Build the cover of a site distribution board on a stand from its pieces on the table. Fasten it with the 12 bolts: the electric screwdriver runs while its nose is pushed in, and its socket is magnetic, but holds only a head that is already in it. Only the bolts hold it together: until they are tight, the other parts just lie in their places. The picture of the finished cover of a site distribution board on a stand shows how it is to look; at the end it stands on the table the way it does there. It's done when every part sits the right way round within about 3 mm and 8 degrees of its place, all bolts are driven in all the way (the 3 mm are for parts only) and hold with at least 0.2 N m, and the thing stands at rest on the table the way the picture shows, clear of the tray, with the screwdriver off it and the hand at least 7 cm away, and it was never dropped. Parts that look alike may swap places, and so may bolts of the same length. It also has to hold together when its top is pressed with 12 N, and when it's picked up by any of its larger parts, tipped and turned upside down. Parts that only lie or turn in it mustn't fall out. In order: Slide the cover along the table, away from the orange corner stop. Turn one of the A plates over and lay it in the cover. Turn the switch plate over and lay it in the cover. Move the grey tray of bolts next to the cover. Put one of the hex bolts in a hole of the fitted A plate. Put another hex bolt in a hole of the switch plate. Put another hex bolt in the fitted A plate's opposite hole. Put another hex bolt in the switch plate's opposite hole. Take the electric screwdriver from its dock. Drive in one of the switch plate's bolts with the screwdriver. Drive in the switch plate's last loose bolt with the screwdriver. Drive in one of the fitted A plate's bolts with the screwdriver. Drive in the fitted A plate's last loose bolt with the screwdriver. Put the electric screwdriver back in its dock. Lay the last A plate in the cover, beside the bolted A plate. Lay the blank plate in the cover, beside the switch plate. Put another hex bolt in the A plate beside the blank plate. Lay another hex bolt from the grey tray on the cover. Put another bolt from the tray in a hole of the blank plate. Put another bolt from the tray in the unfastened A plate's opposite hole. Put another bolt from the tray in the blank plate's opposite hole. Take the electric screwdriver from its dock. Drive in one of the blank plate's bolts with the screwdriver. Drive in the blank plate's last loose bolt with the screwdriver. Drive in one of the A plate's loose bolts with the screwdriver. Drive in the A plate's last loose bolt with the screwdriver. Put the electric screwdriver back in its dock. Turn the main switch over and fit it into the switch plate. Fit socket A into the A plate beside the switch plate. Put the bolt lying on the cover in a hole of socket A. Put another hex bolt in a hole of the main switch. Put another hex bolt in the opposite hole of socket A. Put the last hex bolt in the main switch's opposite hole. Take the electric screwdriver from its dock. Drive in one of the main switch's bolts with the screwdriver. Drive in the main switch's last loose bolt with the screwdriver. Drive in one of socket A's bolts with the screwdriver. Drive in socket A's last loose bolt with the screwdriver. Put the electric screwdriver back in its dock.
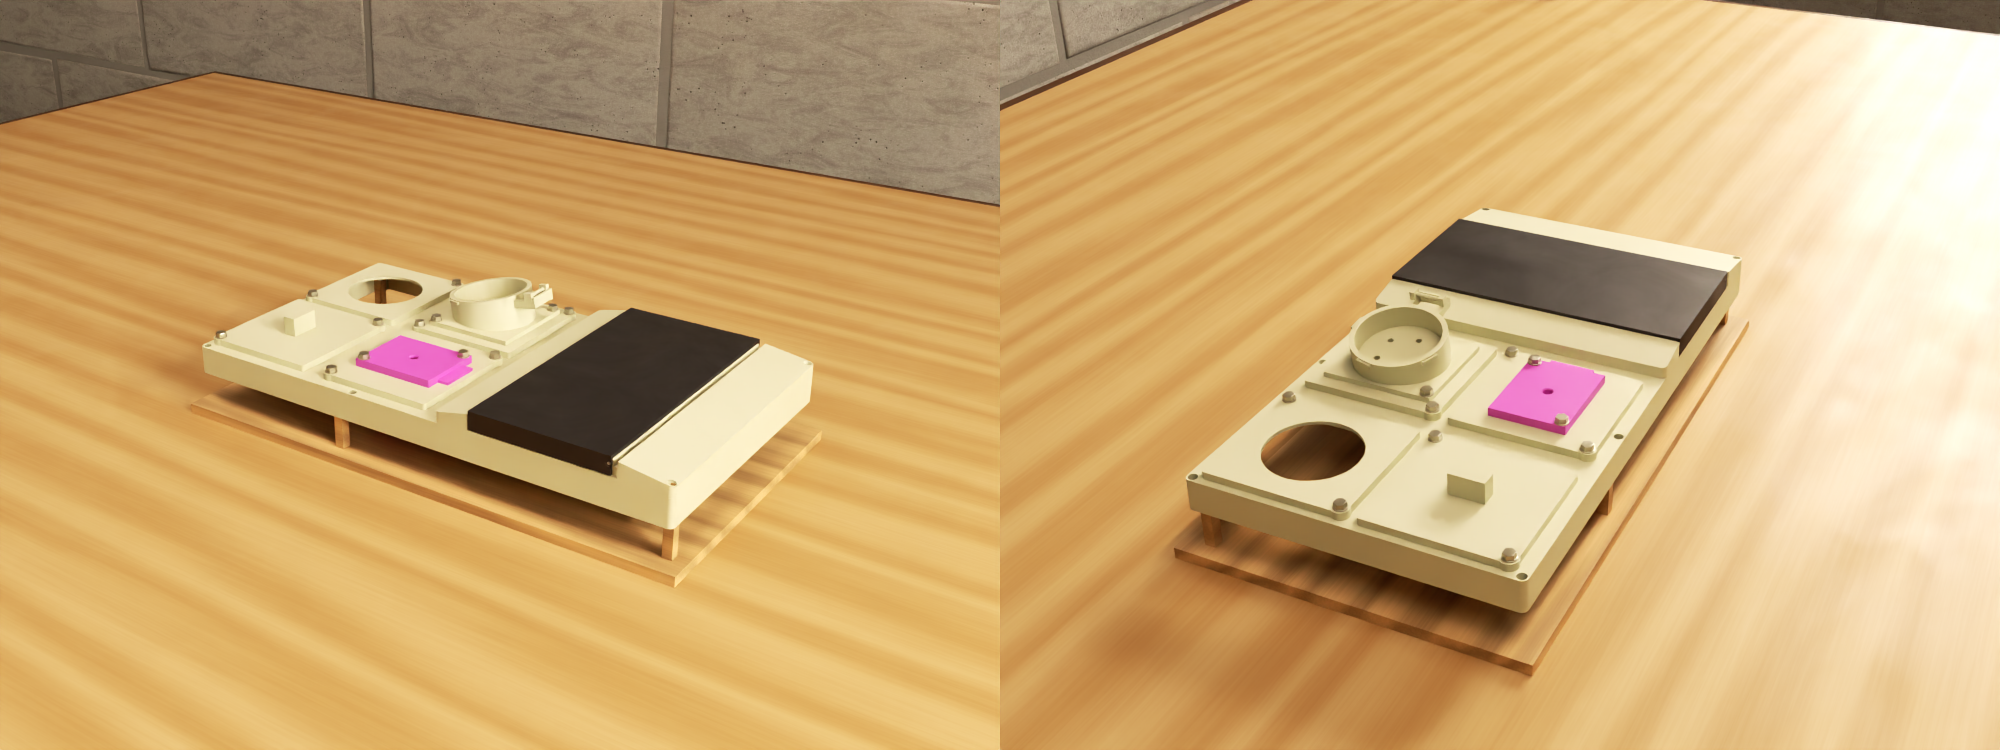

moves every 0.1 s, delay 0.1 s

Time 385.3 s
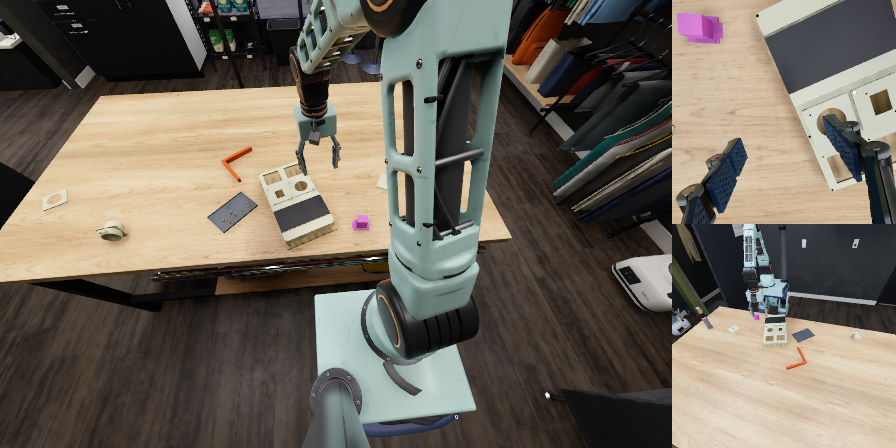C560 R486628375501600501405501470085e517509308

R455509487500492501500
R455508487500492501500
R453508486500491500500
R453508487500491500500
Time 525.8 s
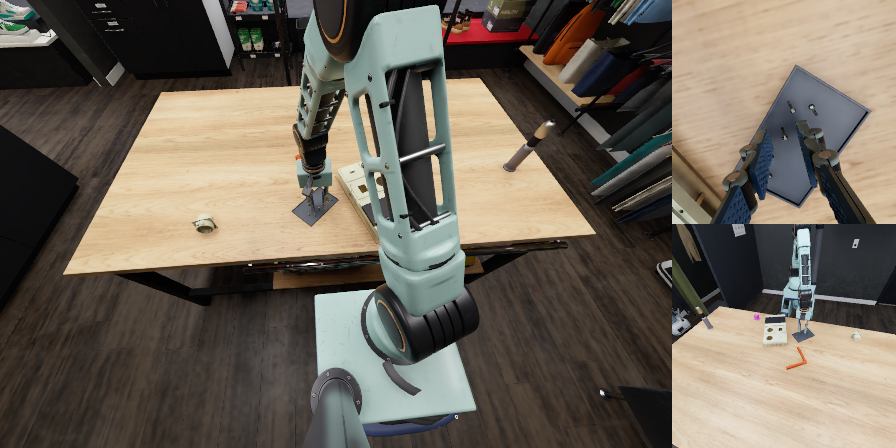C560 R486658361500600501400500491029e509516316

R500503499500510500495
R501503500500510500500
R500502500500508500500
R499503500
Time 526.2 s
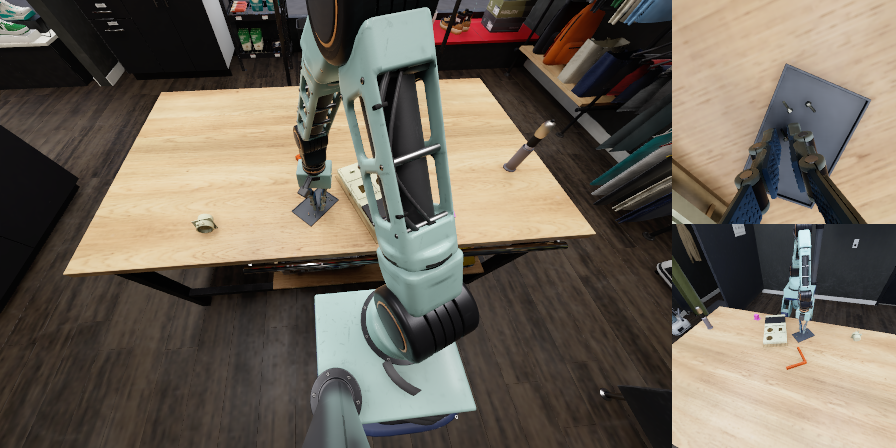C560 R486659361500600501400500508011e508516316

R500503500
R500503500
R500503500
R500504500
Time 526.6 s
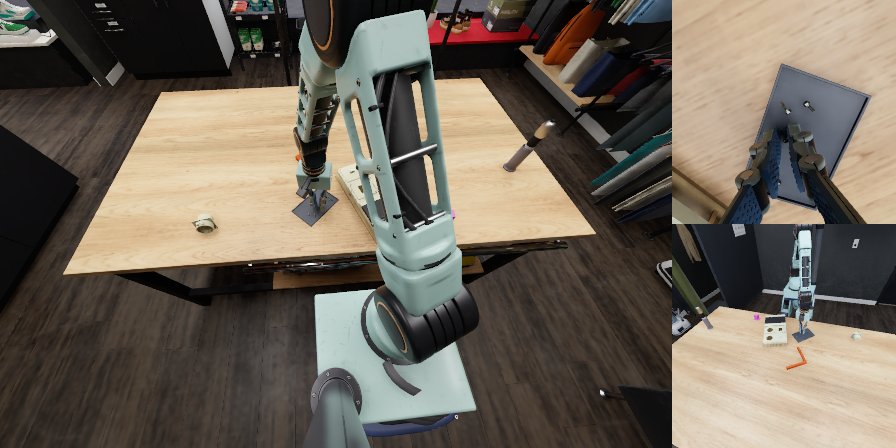C560 R486660361500600501401500511011e507517316

R500504500
R500504500
R500500500
hold
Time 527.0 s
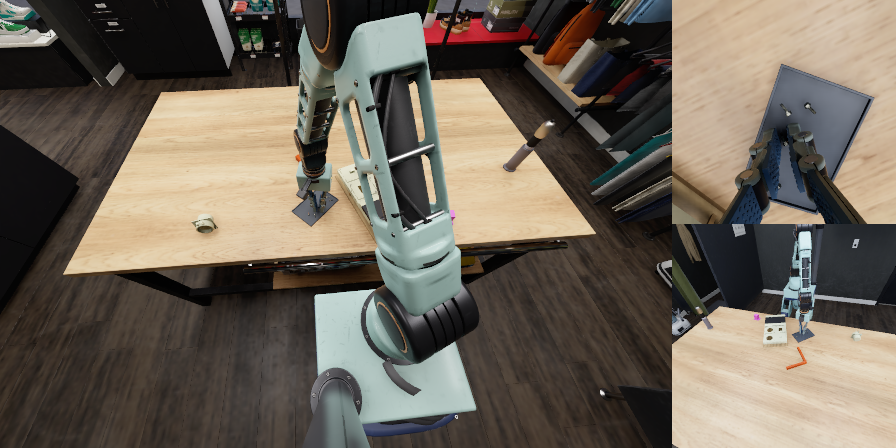C560 R485662361500600501401500511011e506518317

hold
hold
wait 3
R500500501500500500496
hold
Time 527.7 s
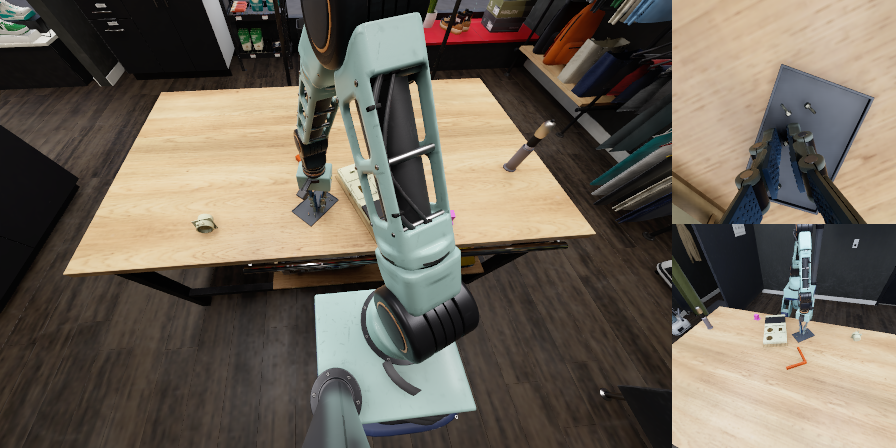C560 R486662361500600501401500511011e507518317

hold
hold
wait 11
R500499500
R501496500
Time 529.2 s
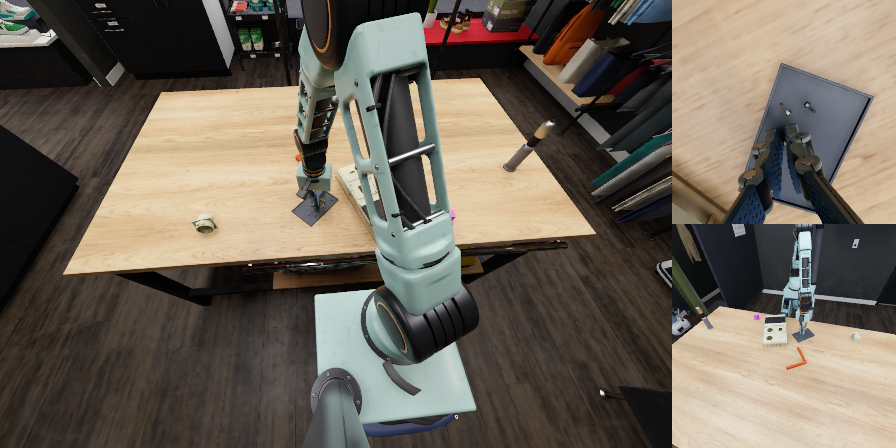C560 R486662361500600501401500511007e507518317

R503490500500499500500
R506481500500496500500
R511473499500493500500
R519465499500488500500
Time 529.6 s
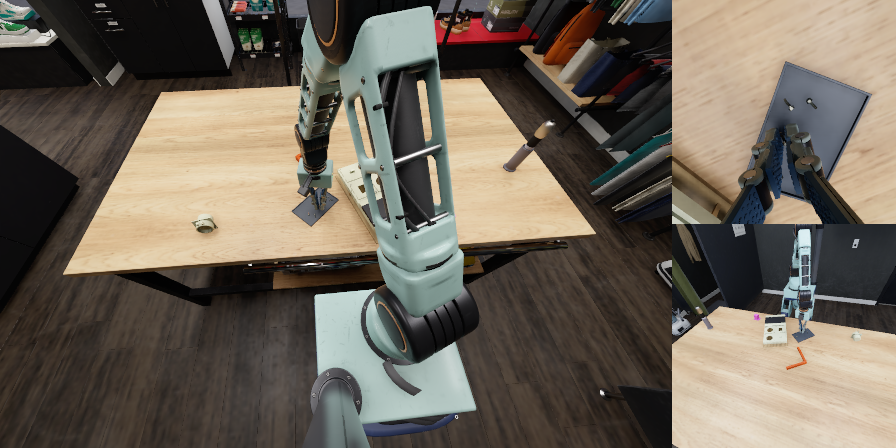C560 R486658361500600501400500509006e509515314

R526463499499484500500
R531467499499481500500
R534476499499478499500
R538484500500476499500
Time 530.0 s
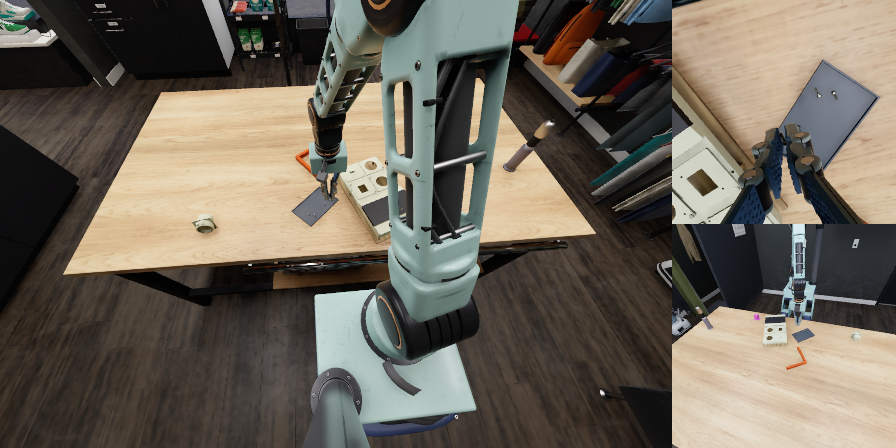C560 R497642361500600501401500486006e519507305

R540492500500475500500
R543497500499473500500
R543499501499472500500
R544500500500472499500
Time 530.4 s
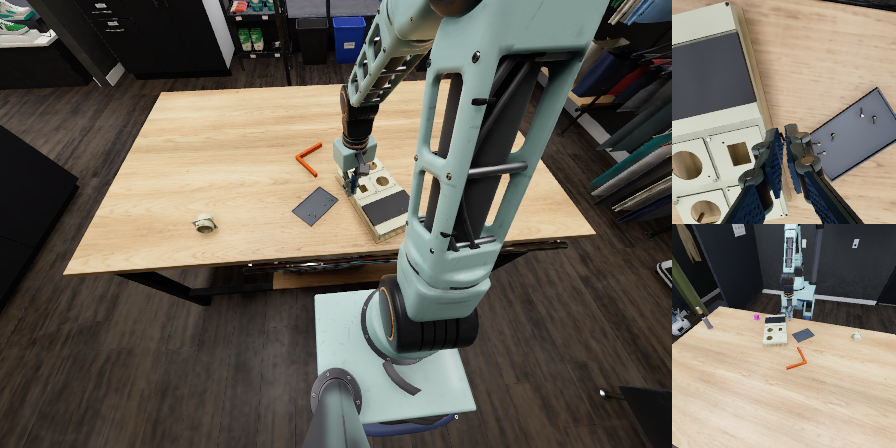C560 R514637361499600501414500450007e529504301

R543503499500473499500
R540509499500474500500
R539515500500475500500
R537516499500476499500
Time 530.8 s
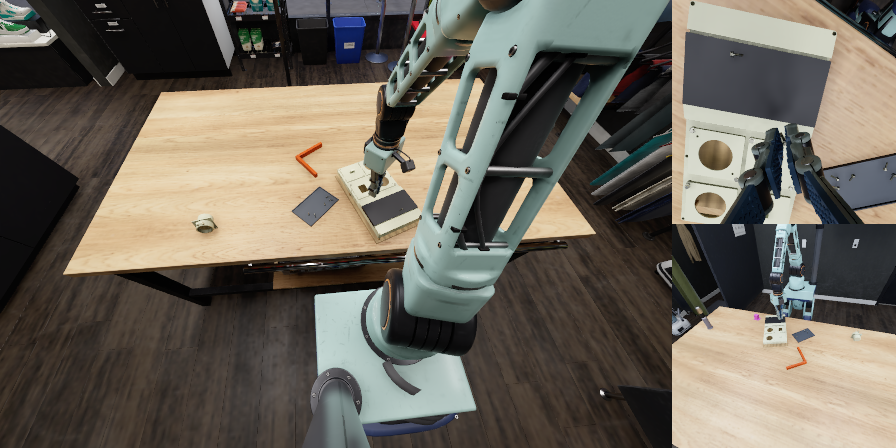C560 R533639360499600500441499419007e538504301

R532515499500479499500
R524512499500484499500
R516509500501490499500
R508506500501495500500
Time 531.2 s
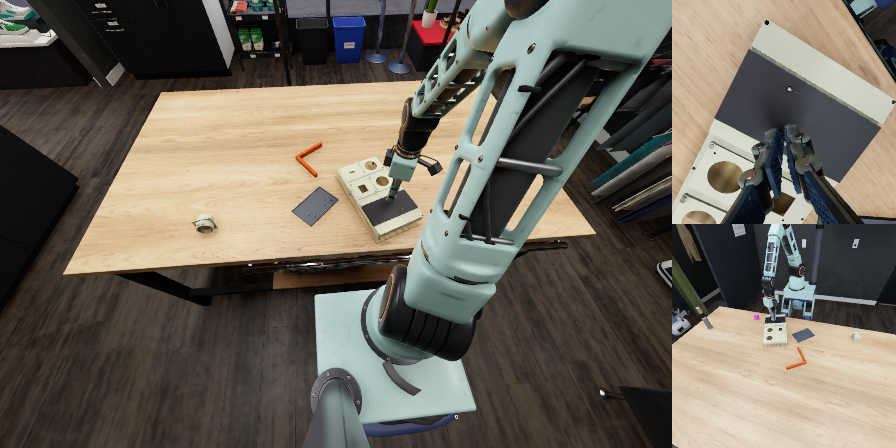C560 R546645360499600500466499406007e545507305

R502504500
R500502500
R500500500500500499500
hold
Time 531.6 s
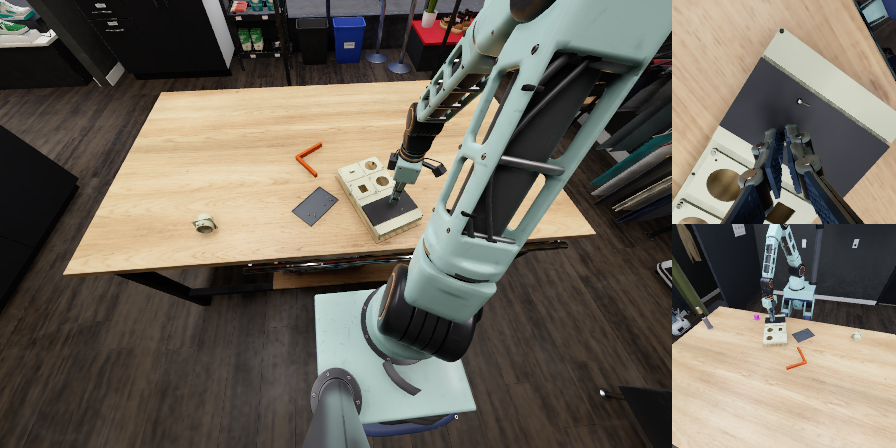C560 R549648360499600500473500404006e547507306

R500500500
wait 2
R500501500
R501502500
R501503500
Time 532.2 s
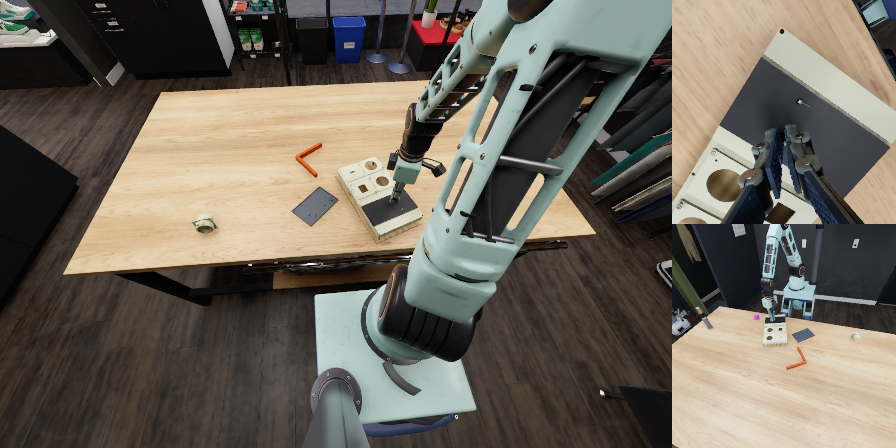C560 R549648360499600500473500404006e547507306

R501503500
R500503500
R500500500
hold
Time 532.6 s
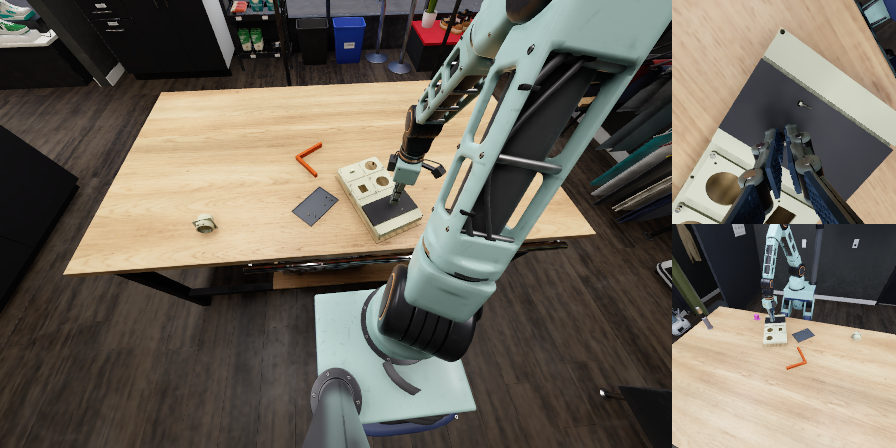C560 R549649360500600500473500404006e547508307

hold
hold
hold
hold
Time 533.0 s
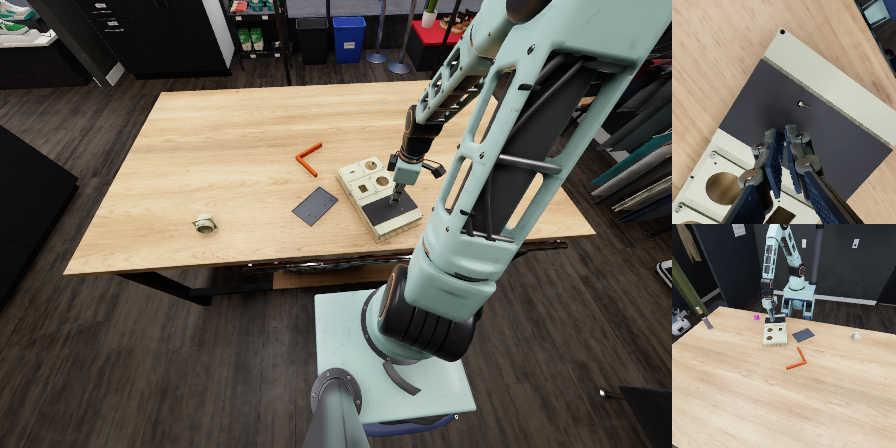C560 R549649360499600500473500404006e547508307

hold
hold
R500500500500500500505
hold
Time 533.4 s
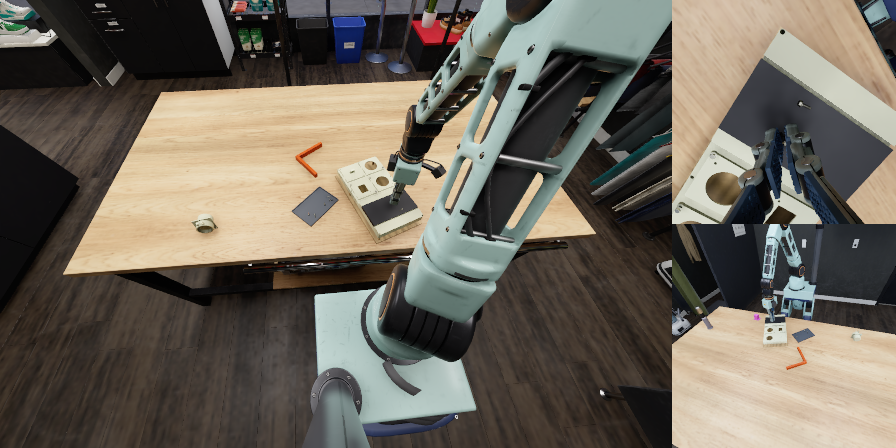C560 R549649360499600500473500404006e547508307

hold
hold
hold
R500498500
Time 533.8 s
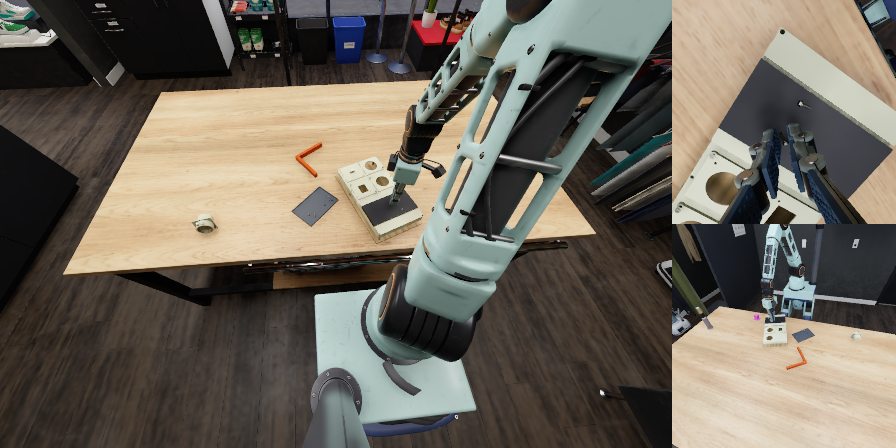C560 R549649360499600500473500404012e547508307

R500496500499500498500
R499495500497499492500
R497495500495497483506
R496497500494496475500
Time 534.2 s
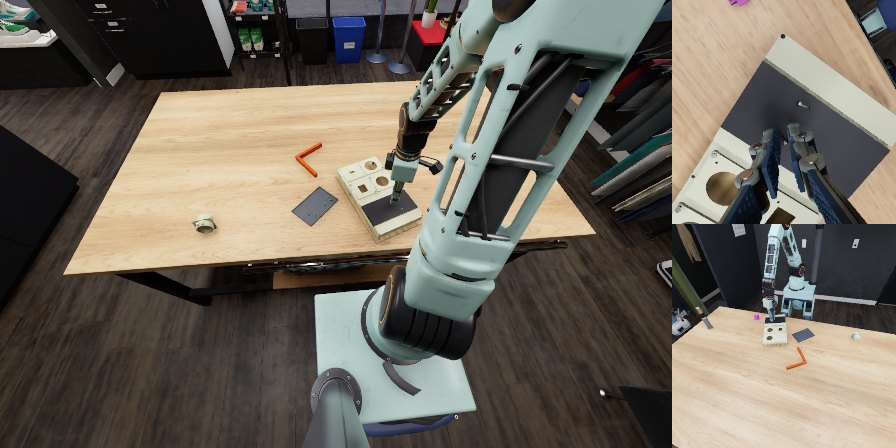C560 R549647360508600497474499403012e544507307

R496499500493495469514e451514523
R496501501493495465500
R496501502494495463504
R496500502494494462500
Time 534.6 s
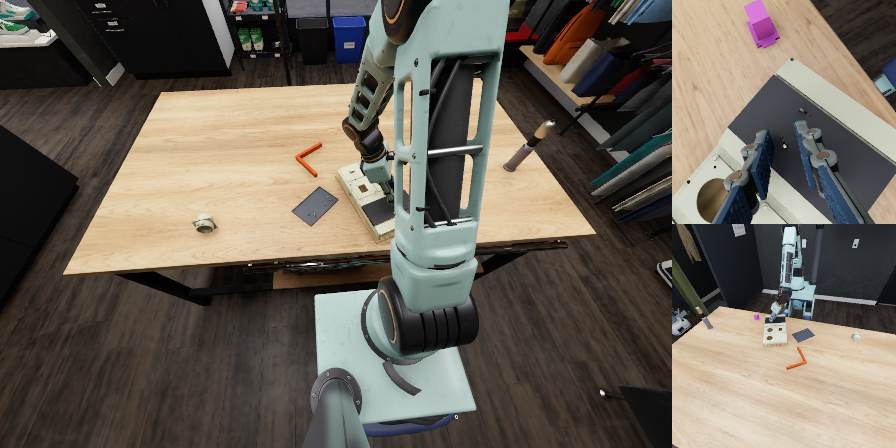C560 R548647360552585490481500402029e524513316

R496499501495494461500
R495499501496494462500
R495499500496494464500
R496500500497495471500
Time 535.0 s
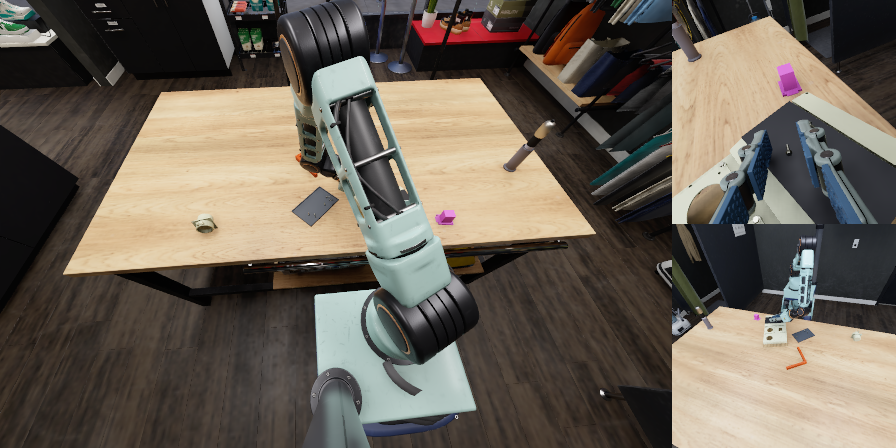C560 R546646360590544491490501401031e497533328

R497500500499497481500
R499500500499498490504
hold
R500500500500500499496
